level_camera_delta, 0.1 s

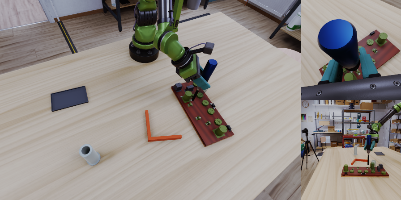R 228 414 374, 75 65 -9, -12 0 -99, 37. Camera 588, 6 83 56, 100 -7 0

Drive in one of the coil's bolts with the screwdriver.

R510499508500500500464
